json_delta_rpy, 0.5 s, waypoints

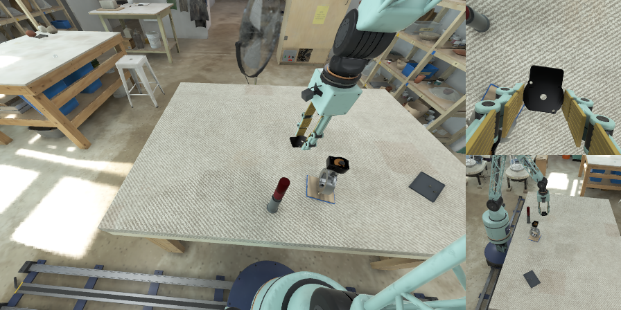R 557 51 246, 8 3 -100, 95 29 9, 61. Base. Head 12 50. Camera 55 226 686, 63 13 -77, 21 -98 0

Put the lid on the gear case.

{"arm": {"position": {"x": -49.0, "y": -130.7, "z": 28.1}, "rotation": {"roll": -1.4, "pitch": 3.3, "yaw": -19.4}, "grip": 0.29}, "base": {"forward": 0.0, "left": -0.1, "turn_left": 0.0}}
